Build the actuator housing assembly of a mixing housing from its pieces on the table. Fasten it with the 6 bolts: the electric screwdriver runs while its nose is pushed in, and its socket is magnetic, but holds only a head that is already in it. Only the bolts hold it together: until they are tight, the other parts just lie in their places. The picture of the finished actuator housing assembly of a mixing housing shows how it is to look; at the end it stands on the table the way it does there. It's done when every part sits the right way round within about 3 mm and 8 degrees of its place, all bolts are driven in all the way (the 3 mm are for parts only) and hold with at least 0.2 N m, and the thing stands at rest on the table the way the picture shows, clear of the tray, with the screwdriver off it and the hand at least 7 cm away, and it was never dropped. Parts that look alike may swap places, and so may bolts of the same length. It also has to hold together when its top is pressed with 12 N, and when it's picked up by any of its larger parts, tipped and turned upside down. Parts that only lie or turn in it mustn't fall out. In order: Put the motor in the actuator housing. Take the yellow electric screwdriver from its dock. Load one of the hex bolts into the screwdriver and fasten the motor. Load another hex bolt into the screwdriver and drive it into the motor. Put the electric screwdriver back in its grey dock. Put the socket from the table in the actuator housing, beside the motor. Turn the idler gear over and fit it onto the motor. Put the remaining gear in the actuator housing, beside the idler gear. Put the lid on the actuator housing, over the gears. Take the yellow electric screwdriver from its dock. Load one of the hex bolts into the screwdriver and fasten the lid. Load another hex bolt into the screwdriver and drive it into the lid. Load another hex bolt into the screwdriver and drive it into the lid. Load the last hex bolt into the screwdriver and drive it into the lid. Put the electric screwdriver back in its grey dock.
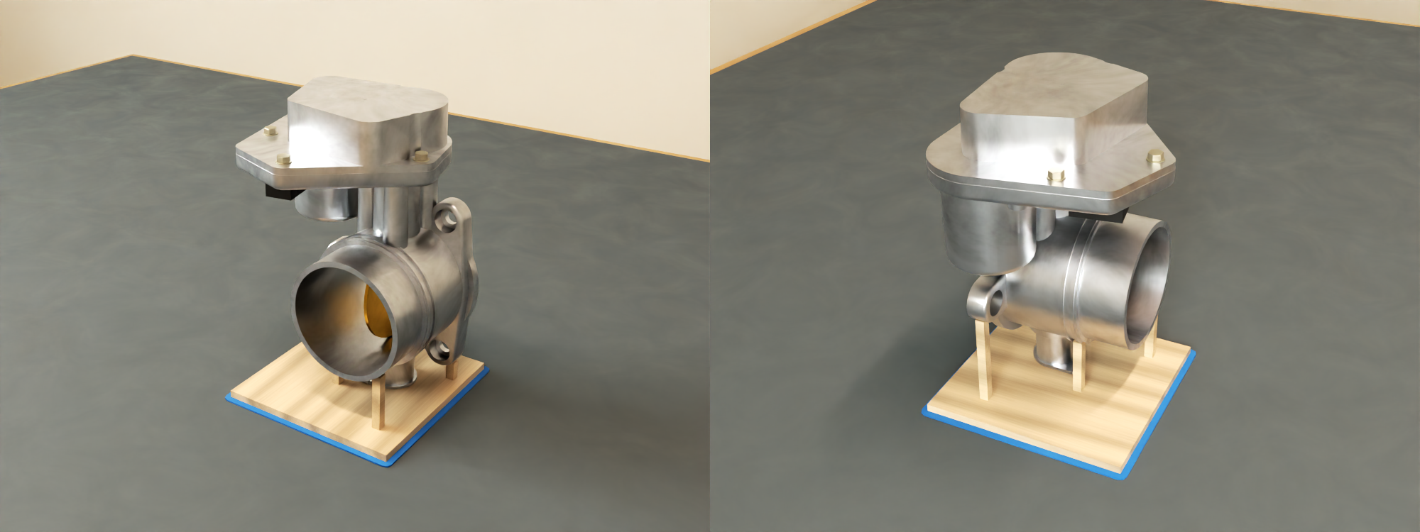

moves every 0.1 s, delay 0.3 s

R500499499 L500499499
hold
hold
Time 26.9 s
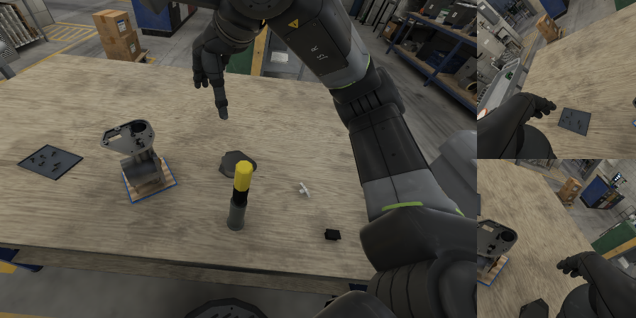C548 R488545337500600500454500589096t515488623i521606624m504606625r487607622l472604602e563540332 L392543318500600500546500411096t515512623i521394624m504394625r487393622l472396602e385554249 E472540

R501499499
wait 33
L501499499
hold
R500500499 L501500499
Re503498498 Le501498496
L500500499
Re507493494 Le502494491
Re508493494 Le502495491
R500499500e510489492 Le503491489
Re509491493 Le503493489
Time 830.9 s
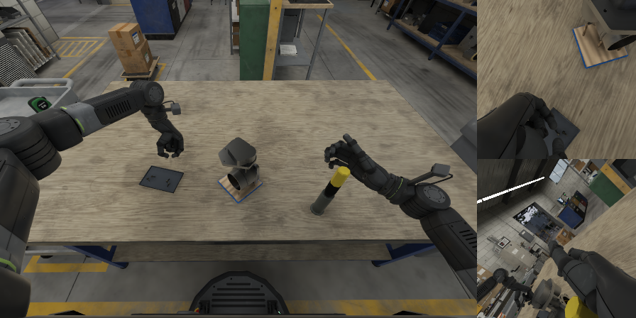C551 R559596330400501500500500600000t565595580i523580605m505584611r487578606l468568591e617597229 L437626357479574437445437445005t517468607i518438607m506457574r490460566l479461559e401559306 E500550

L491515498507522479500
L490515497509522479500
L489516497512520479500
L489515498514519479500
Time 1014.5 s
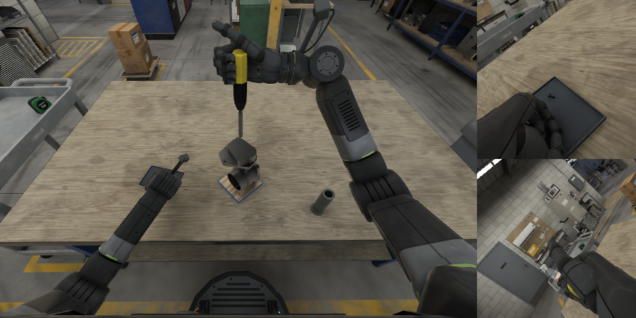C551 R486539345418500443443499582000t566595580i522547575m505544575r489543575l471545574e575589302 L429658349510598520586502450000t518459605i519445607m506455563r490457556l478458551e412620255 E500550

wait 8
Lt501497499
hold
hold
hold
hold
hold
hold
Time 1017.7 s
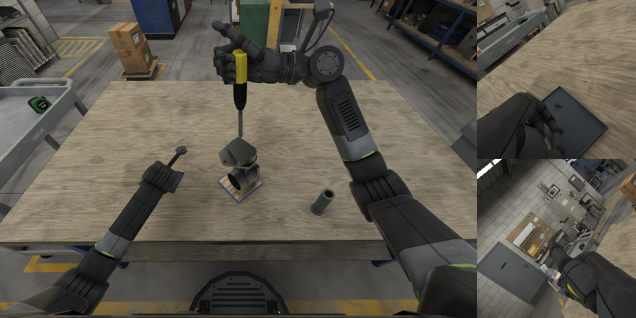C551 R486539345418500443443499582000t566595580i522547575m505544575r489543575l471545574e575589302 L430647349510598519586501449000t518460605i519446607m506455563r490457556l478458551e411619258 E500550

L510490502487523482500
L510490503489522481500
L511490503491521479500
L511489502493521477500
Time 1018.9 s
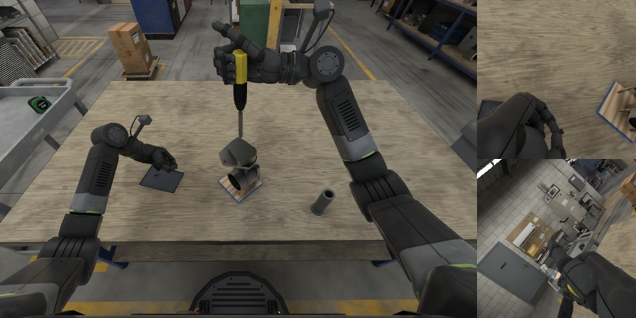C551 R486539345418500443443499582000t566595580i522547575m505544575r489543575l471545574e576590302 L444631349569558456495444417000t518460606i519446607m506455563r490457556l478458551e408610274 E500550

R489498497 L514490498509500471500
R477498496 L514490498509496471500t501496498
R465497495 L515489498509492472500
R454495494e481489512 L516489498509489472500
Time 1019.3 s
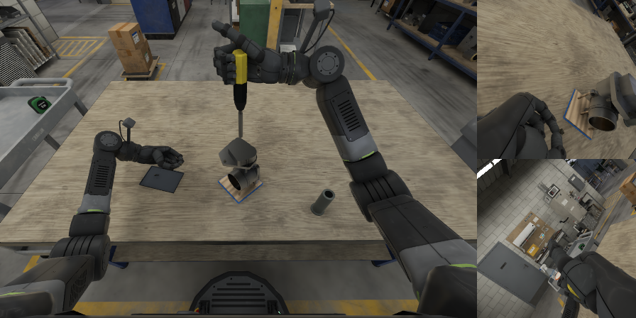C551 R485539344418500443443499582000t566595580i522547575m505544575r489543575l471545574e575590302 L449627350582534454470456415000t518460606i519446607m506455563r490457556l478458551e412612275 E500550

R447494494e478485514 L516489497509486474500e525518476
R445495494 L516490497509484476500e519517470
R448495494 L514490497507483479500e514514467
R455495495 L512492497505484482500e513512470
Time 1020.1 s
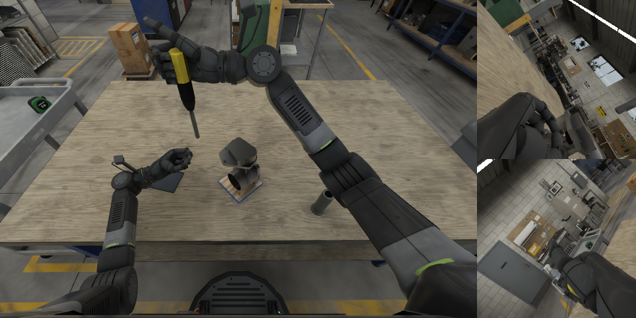C551 R451537341418501443443499582000t566595580i522547575m505544575r489543575l471545574e555583310 L461617350597479486485498401000t519460606i519446607m506455563r490457556l478458551e429625256 E500550

hold
hold
hold
hold
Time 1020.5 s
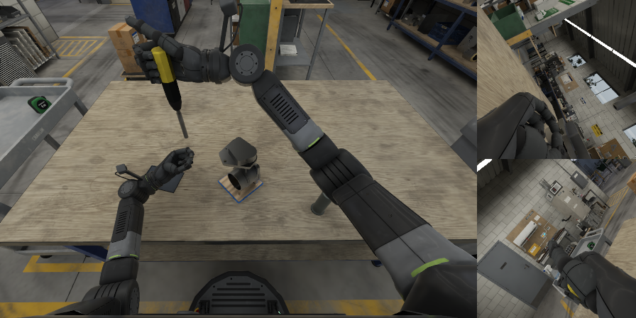C551 R447537341418500443443499582000t566595580i522547575m505544575r489543575l471545574e553582310 L462616350596473492492500400000t519460606i519446607m506455563r490457556l478458551e430625254 E500550

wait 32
L501495499501501500500
L501489499501503500500e487496503
L501481499501506501500
L501475499501509501500
L502472499501510502500e483493515
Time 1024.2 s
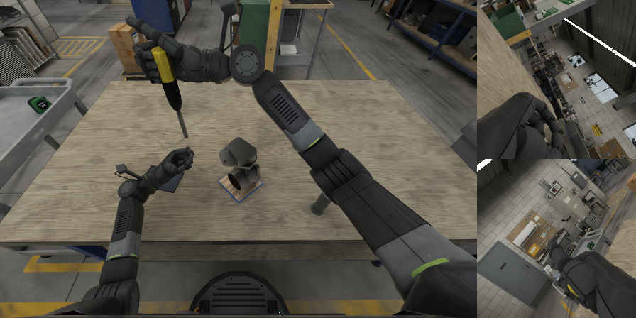C551 R447537341418500443443499582000t566595580i522547575m505544575r489543575l471545574e553582310 L462615350596473490490501401000t519460606i519446607m506455563r490457556l478458551e429625254 E500550

L503472499501510502500
L502474498501509502500
L502478498501508501500
L501484499501506500500
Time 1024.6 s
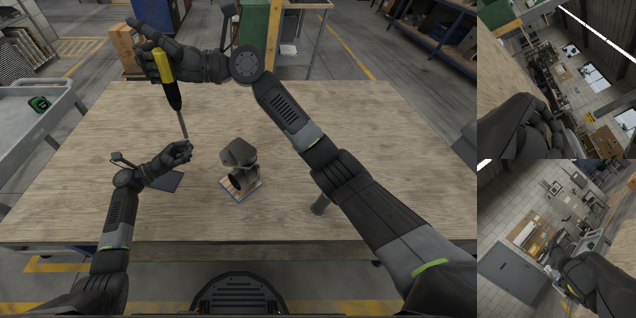C551 R447537341418500443443499582000t566595580i522547575m505544575r489543575l471545574e553582310 L462605349595476478478501403000t519460606i519446607m506455563r490457556l478458551e421622259 E500550

L501491499501503500500
L501496499
hold
hold
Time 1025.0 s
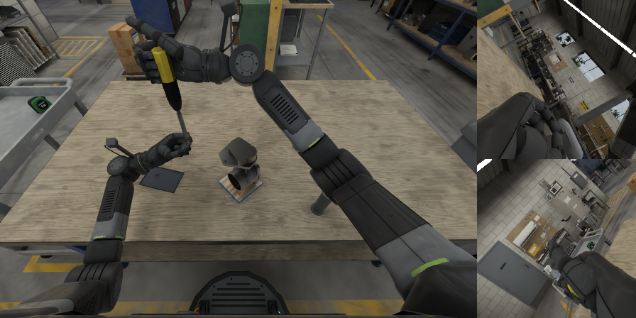C551 R447537341418500443443499582000t566595580i522547575m505544575r489543575l471545574e553582310 L462599349592477470470502405000t519460606i519446607m506455563r490457556l478458551e419620263 E500550

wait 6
Lt501495497
hold
hold
hold
hold
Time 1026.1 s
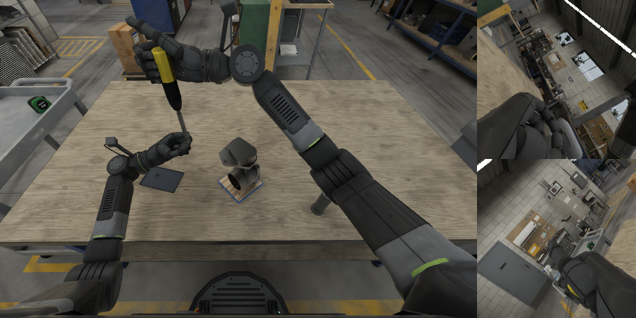C551 R447537341418500443443499582000t566595580i522547575m505544575r489543575l471545574e553582310 L463599349593477470470502405000t519460606i519446607m506455563r490457556l478458551e419620263 E500550

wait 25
Li500503499
hold
hold
hold
hold
hold
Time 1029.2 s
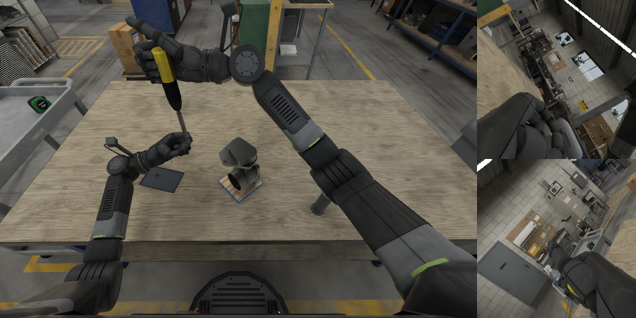C551 R447537341418500443443499582000t566595580i522547575m505544575r489543575l471545574e553582310 L463599349593477470470502405000t519460606i519446607m506455563r490457556l478458551e419620263 E500550

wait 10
L501495499501500501500
L502490500503500501500
L502487500504500501500
L502488500
L501491499
hold
hold
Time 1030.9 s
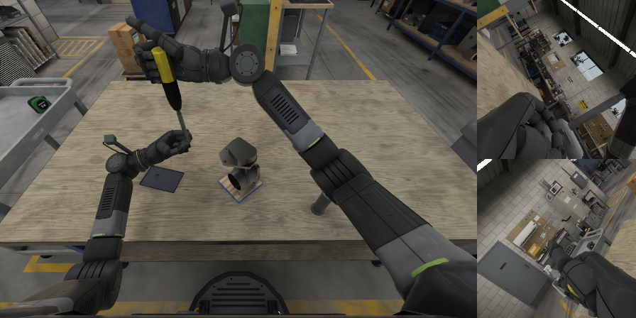C551 R447537341418500443443499582000t566595580i522547575m505544575r489543575l471545574e553582310 L463596349593478469470505405000t519460606i519446607m506455563r490457556l478458551e419620264 E500550

hold
hold
hold
hold
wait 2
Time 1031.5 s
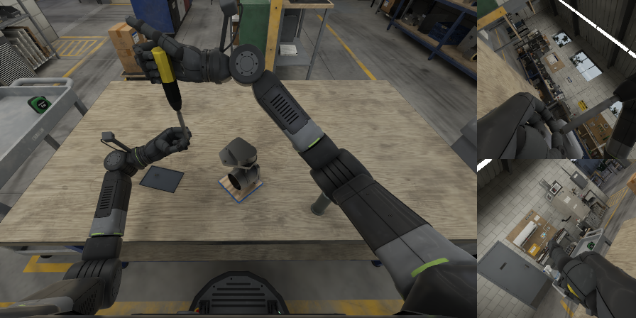C551 R447537341418500443443499582000t566595580i522547575m505544575r489543575l471545574e553582310 L463595349593479469470506405000t519460606i519446607m506455563r490457556l478458551e419619264 E500550

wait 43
L501498499
L501496499
hold
hold
Lt500495497
hold
hold
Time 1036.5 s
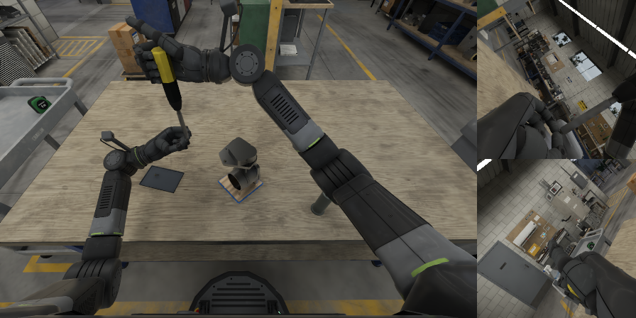C551 R447537341418501443443499582000t566595580i522547575m505544575r489543575l471545574e553582310 L463594349593479469470506405000t519460606i519446607m506455563r490457556l478458551e419619264 E500550

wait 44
L500499499t500496498
Lt500498499i500501499
Lt500501500i500499500
Ri500500496
Lt500502500i500498500
Lt500503500i500497500
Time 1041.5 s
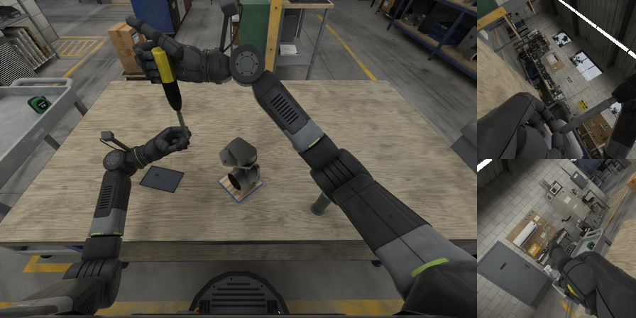C551 R447537341418500443443499582000t566595580i522547575m505544575r489543575l471545574e553582310 L463594349593479469470505405000t519460606i519446607m506455563r490457556l478458551e418619264 E500550

Lt500507500i499493500m500501504r500502502l500501501
Lt499507500m500500506r500501504l500501503
Lm500500506r500501503l500501503
Lm500500506r500501507l501502505
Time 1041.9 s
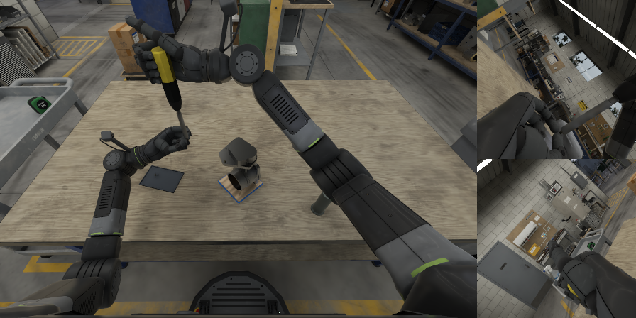C551 R447537341418500443443499582000t566595580i522547575m505544575r489543575l471545574e553582310 L462594349593479469470505405000t519462606i519444607m506455563r490457556l478458551e418619264 E500550

Lm500500502r500501505l500501503
Lm500500502r500501505l500500503
L501499499m500500502r500500502l500500502
L496500501m500500503
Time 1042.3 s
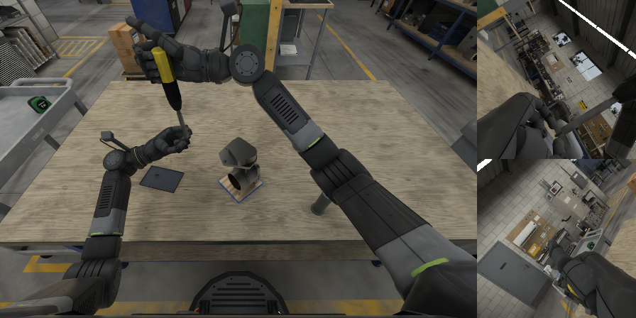C551 R447537341418500443443499582000t566595580i522547575m505544575r489543575l471545574e553582310 L462594349593479469470506405006t518468606i518438607m506456570r490459561l478460555e418619264 E500550

L489501503501500501500
L483503505502500505500l501500501
L481505506503501510500
R507500498 L484507505504501516500
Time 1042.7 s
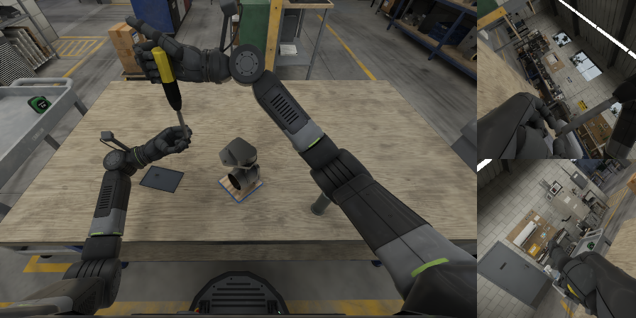C551 R447537341418500443443499582000t566595580i522547575m505544575r489543575l471545574e553582310 L462594349593479469470505405006t518469606i518438607m506456573r490460566l478461558e418619264 E500550

R515502496 L488508504506501521500
R527505494 L492508503507500525500
R535507492 L493508503508500526500
R543510492501500500500 L493509503507500526500
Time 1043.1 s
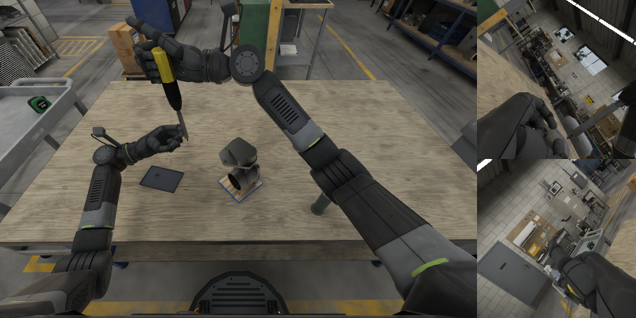C551 R448537341418501443443499582000t566595580i522547575m505544575r489543575l471545574e556583309 L455598352595494468468505405006t518469606i518438607m506456574r490460566l479461559e411614268 E500550

R548511491 L493510504507501526500
R551510492e538514483 L494508504506501523500
R552509492501499500500 L495507503506501520500
R552509491 L497505501505500515500
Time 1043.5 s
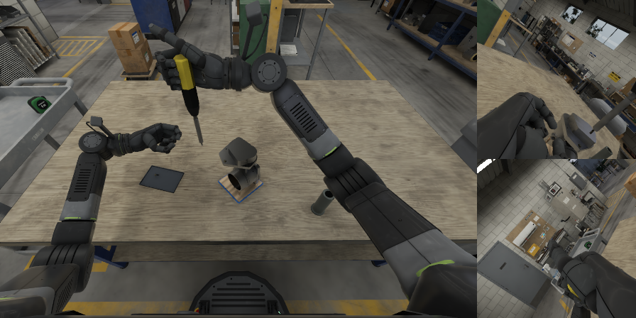C551 R459540339417500444444499583000t566595580i522547575m505544575r489543575l471545574e564587306 L452602353592525468467503406006t518469606i518438607m506456574r490460566l479461559e404610270 E500550

R550510490501499501500 L498503500504500511500
R544512491 L499501499502500507500
R535514493
R520516496 L501499499
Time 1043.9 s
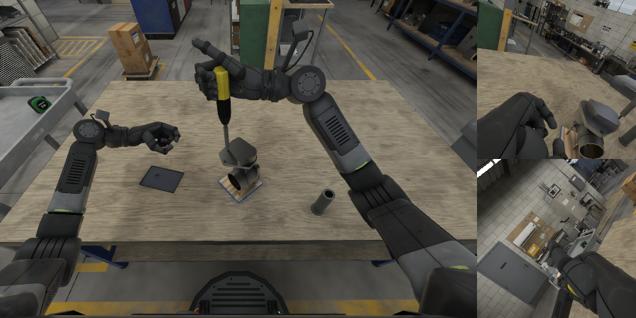C551 R479545336417500444444498583000t566595580i522547575m505544575r489543575l471545574e578593299 L449607355581551470465501406006t518469606i518438607m506456574r490460566l479461559e399606272 E500550

R508516497
R501511498
hold
hold
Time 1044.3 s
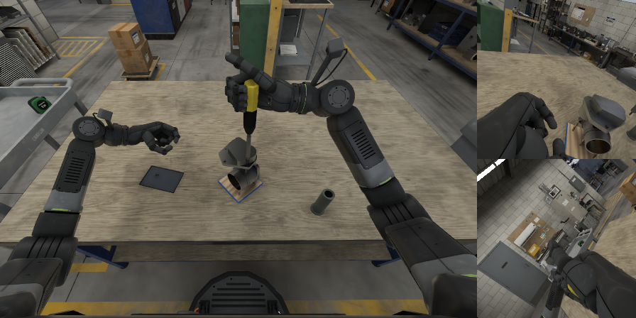C551 R492551334417499444444497583000t566595580i522547575m505544575r489543575l471545574e586599290 L448607355578556471465501406006t518469606i518438607m506456574r490460566l479461559e398605273 E500550

R501498499
hold
hold
hold
hold
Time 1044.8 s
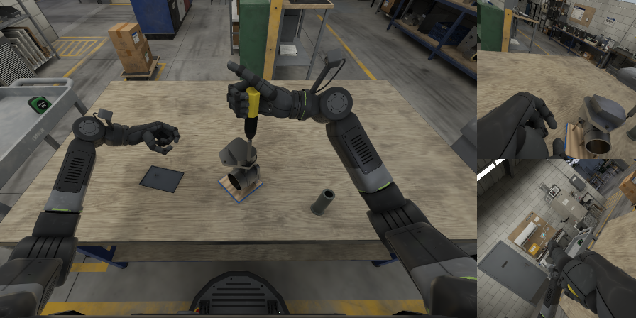C551 R492553334418499443443497582000t566595580i522547575m505544575r489543575l471545574e586599289 L448607355578556471465501406006t518469606i518438607m506456574r490460566l479461559e398605272 E500550

hold
hold
hold
hold
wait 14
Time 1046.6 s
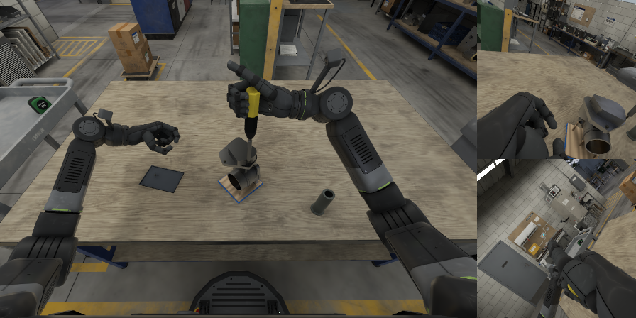C551 R492553334418499443443497582000t566595580i522547575m505544575r489543575l471545574e586599289 L448607355578556471465501406006t518469606i518438607m506456574r490460566l479461559e398605273 E500550

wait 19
R501501499
R500504500
R500506500
R501506499
hold
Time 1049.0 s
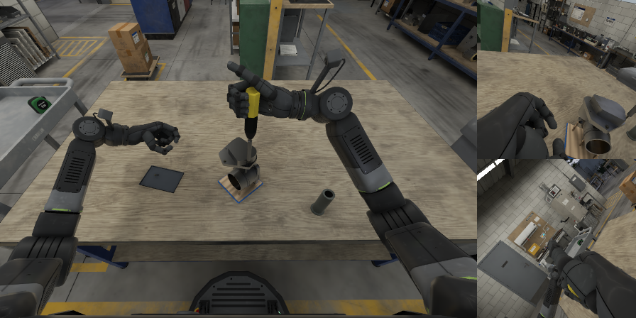C551 R493554334418499443443497582000t566595580i522547575m505544575r489543575l471545574e586599289 L448607355578556471465501406006t518469606i518438607m506456574r490460566l479461559e398605273 E500550

hold
R501499499
hold
hold
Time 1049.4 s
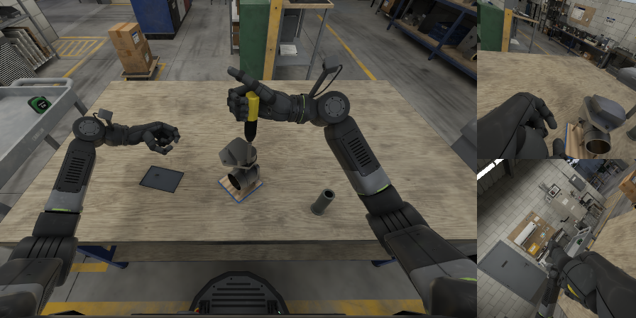C551 R493556334418499443443497582000t566595580i522547575m505544575r489543575l471545574e586601288 L448607355578556471465501406006t518469606i518438607m506456574r490460566l479461559e398605273 E500550

hold
hold
hold
hold
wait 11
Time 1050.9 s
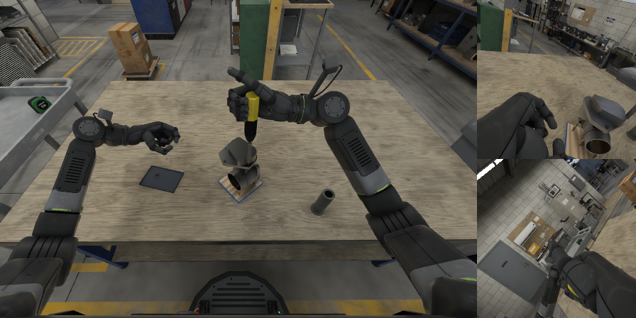C551 R492556334418499443443497582000t566595580i522547575m505544575r489543575l471545574e586601288 L448607355578556471465501406006t518469606i518438607m506456574r490460566l479461559e398605273 E500550

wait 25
R500500499
R500502499
R501504499
R501504499
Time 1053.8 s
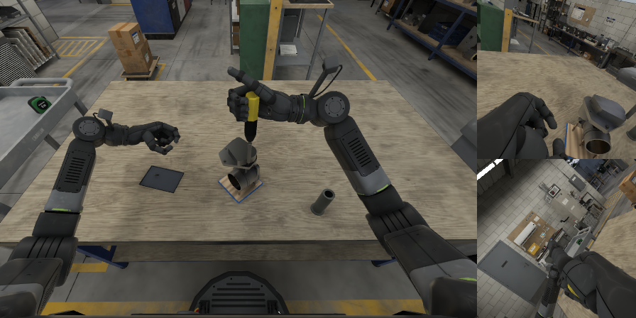C551 R492557334418499443443497582000t566595580i522547575m505544575r489543575l471545574e586601288 L448607355578556471465501406006t518469606i518438607m506456574r490460566l479461559e398605273 E500550

R501498499
hold
hold
hold
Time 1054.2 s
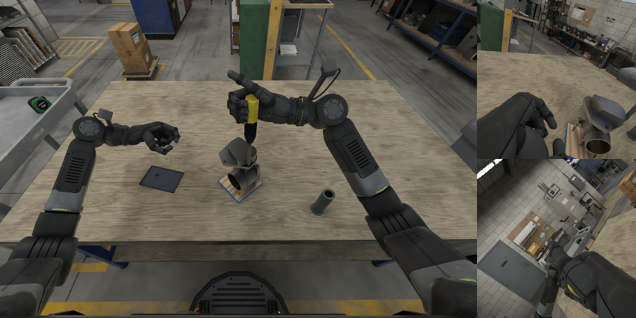C551 R492558334418499443443497582000t566595580i522547575m505544575r489543575l471545574e586601287 L448607355578556471465501406006t518469606i518438607m506456574r490460566l479461559e398605273 E500550

hold
R501498499
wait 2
R501496499
R501494498
R502494498
hold
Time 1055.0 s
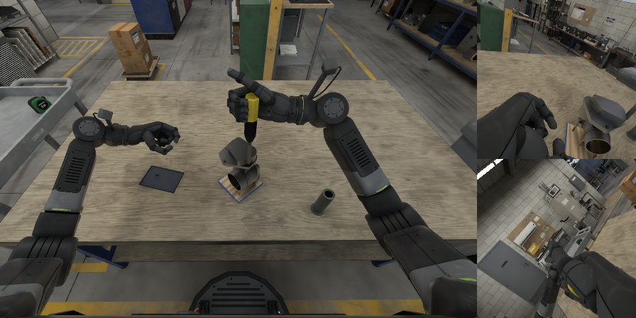C551 R492557334418499443443497582000t566595580i522547575m505544575r489543575l471545574e586601288 L448607355578556471465501406006t518469606i518438607m506456574r490460566l479461559e398605273 E500550

R501498499
hold
hold
hold
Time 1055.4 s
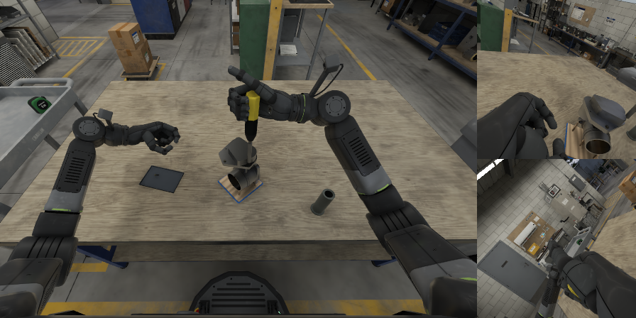C551 R493556334418499443443497582000t566595580i522547575m505544575r489543575l471545574e586601288 L448607355578556471465501406006t518469606i518438607m506456574r490460566l479461559e398605273 E500550

hold
hold
hold
hold
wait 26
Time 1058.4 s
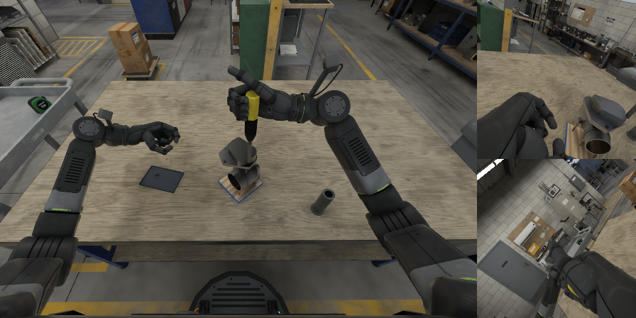C551 R493556334418499443443497582000t566595580i522547575m505544575r489543575l471545574e586601288 L448607355578556471465501406006t518469606i518438607m506456574r490460566l479461559e398605273 E500550

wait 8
R501499499
R501501499
R501503499
R501504499
R501504499
R501504499
R501504498
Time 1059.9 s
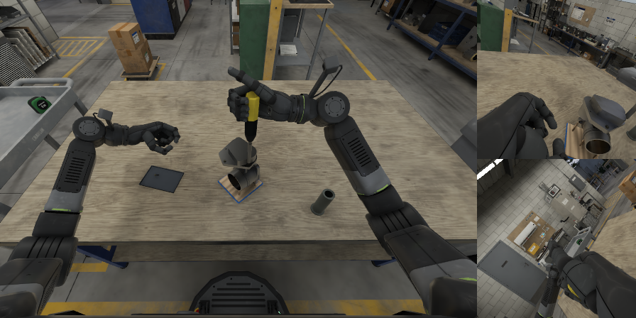C551 R493557334418499443443497582000t566595580i522547575m505544575r489543575l471545574e586601288 L448607355578556471465501406006t518469606i518438607m506456574r490460566l479461559e398605273 E500550

hold
hold
R501498499
hold
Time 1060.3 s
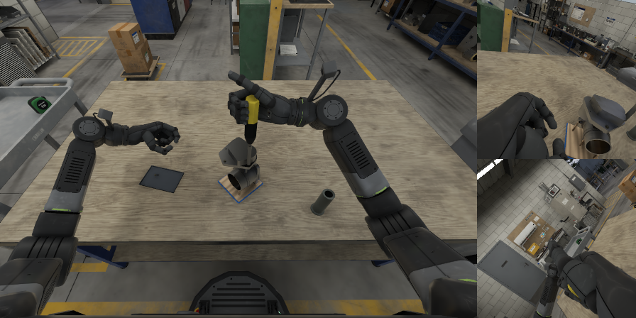C551 R493559334418499443443497582000t566595580i522547575m505544575r489543575l471545574e585602287 L448607355578556471465501406006t518469606i518438607m506456574r490460566l479461559e398605273 E500550

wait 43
R500499499
R500502499
R501505499
R501508499
R501508499
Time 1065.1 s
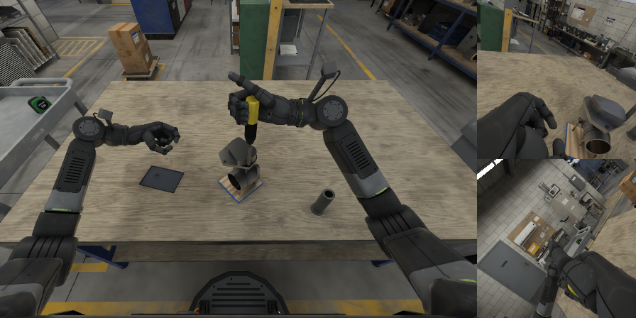C551 R493559334418499443443497582000t566595580i522547575m505544575r489543575l471545574e585602287 L448607355578556471465501406006t518469606i518438607m506456574r490460566l479461559e398605273 E500550

hold
R501505500
hold
hold
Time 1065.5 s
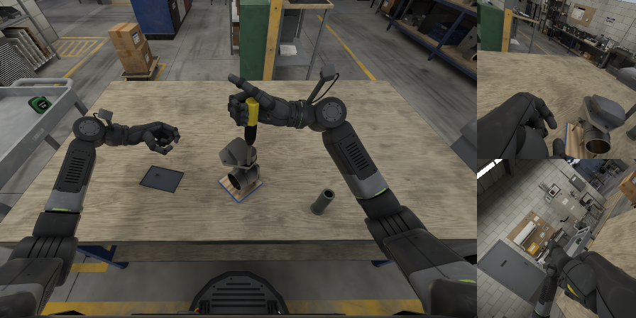C551 R493560334418500443443496582000t566595580i522547575m505544575r489543575l471545574e585603287 L448607355578556471465501406006t518469606i518438607m506456574r490460566l479461559e398605273 E500550

hold
hold
hold
hold
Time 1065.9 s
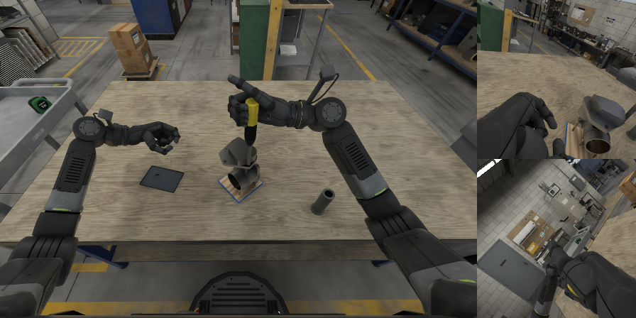C551 R493561334418501443443496582000t566595580i522547575m505544575r489543575l471545574e586602287 L448607355578556471465501406006t518469606i518438607m506456574r490460566l479461559e398605273 E500550

hold
R501504500
hold
hold
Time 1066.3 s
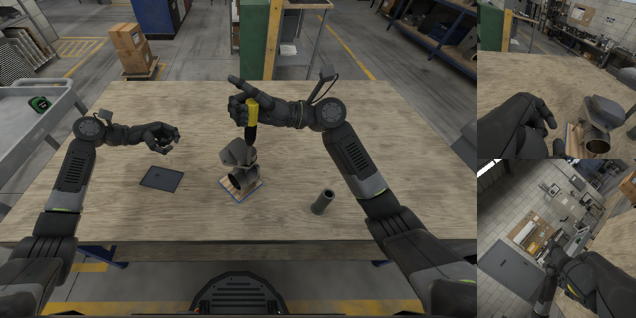C551 R493561334418501443443497582000t566595580i522547575m505544575r489543575l471545574e585603287 L448607355578556471465501406006t518469606i518438607m506456574r490460566l479461559e398605273 E500550

hold
R501504500
hold
hold
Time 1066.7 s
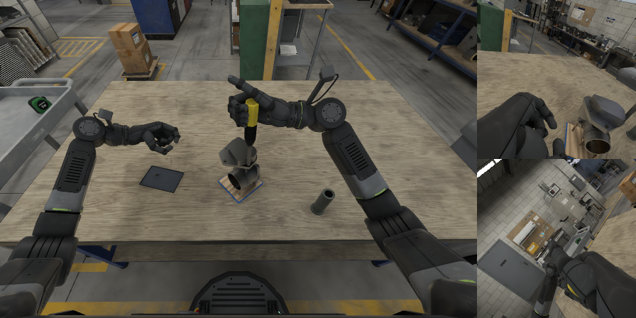C551 R493561334418501443443497582000t566595580i522547575m505544575r489543575l471545574e585603287 L448607355578556471465501406006t518469606i518438607m506456574r490460566l479461559e398605273 E500550

hold
R501504500
hold
hold
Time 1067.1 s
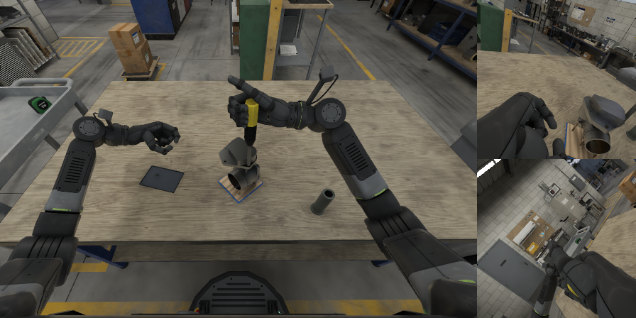C551 R493561334418501443443497582000t566595580i522547575m505544575r489543575l471545574e585603287 L448607355578556471465501406006t518469606i518438607m506456574r490460566l479461559e398605273 E500550

hold
R502504500
hold
hold
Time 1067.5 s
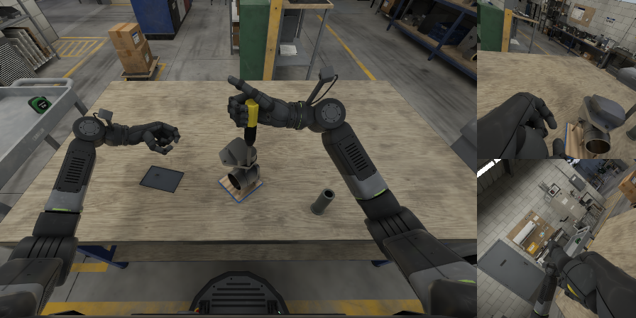C551 R492561334418501443443497582000t566595580i522547575m505544575r489543575l471545574e585603287 L448607355578556471465501406006t518469606i518438607m506456574r490460566l479461559e398605273 E500550

hold
Ri500500496
Rr500500496
Rm500500495l500499498
